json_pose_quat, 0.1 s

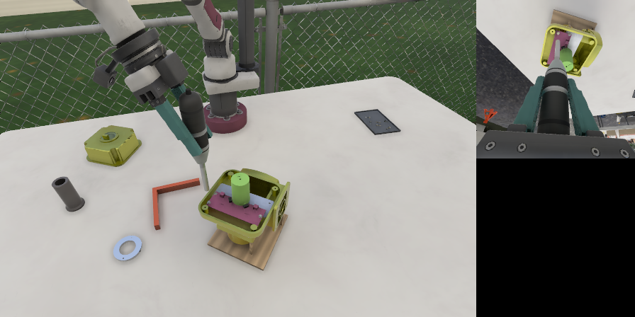R 505 -118 298, 21 38 -90, -87 50 1, 35. Camera 866 -125 561, -74 15 -65, 22 97 -4
{"arm": {"position": [0.505, -0.118, 0.298], "rotation": [0.194, -0.487, 0.844, 0.116], "gripper": 0.035}}

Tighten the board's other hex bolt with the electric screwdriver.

{"arm": {"position": [0.505, -0.119, 0.294], "rotation": [0.193, -0.487, 0.844, 0.115], "gripper": 0.000}}
